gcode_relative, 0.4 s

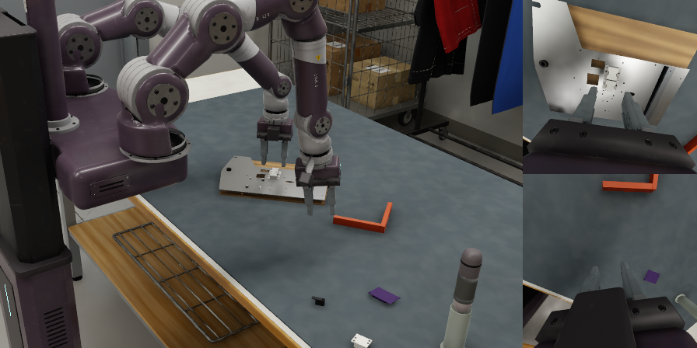R 440 -237 135, 17 -2 -99, 70 -70 14, 39. L 580 122 73, -1 -1 -100, 70 -72 0, 46. Base. Camera -415 -1152 845, 53 72 -45, 81 -59 2

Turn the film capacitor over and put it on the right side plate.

T1 G91 G1 X-18.9 Y-16.5 Z-11.0 A4.3 B-9.0 C-19.0 S39.1
